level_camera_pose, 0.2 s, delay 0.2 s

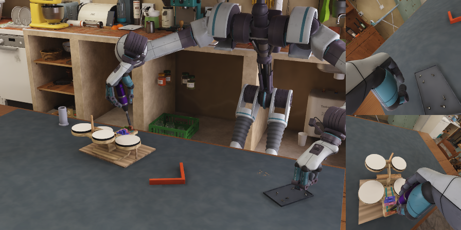R -206 577 1621, 22 97 7, -94 24 -25, 25, tips 23 36 153, 33 81 154, 10 82 153. L 443 717 1159, 0 100 0, 78 0 63, 0, tips 24 -44 134, 27 -72 136, 9 -54 93. Base. Camera 1547, 0 37 93, 100 0 0
R449644655522597507406524475025t500500500i500500500m500500500 L611679540500600500578500563000t500500500i500500500m500500500 B500500500

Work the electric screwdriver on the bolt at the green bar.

R449645654522597507406523475010t501527491i498488496m498486494
